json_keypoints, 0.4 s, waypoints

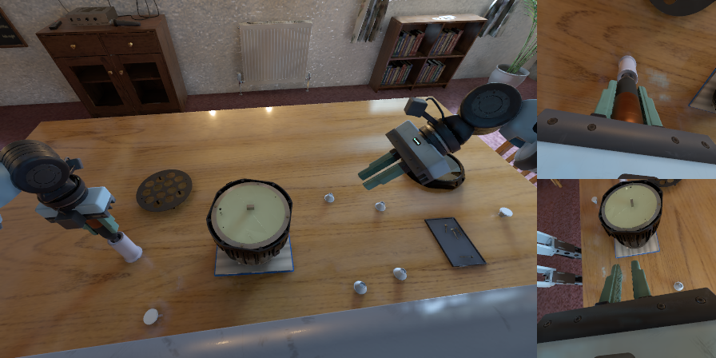R 427 -248 275, -1 71 -70, 100 0 -1, 16. L 456 339 151, 1 1 -100, 0 -100 -1, 31. Base. Camera 147 -9 628, 65 -8 -75, -12 -99 0
{"right": {"points": [427.6, -333.9, 359.5, 408.9, -248.4, 275.5, 445.1, -248.3, 275.3]}, "left": {"points": [454.8, 338.4, 270.6, 455.8, 314.0, 150.4, 456.0, 364.8, 150.8]}, "base": [0.0, 0.0, 0.000]}

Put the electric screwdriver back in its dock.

{"right": {"points": [427.3, -334.2, 359.2, 408.7, -248.5, 275.3, 445.0, -248.5, 275.1]}, "left": {"points": [453.5, 337.8, 256.2, 454.7, 328.6, 136.1, 454.8, 348.6, 136.2]}}
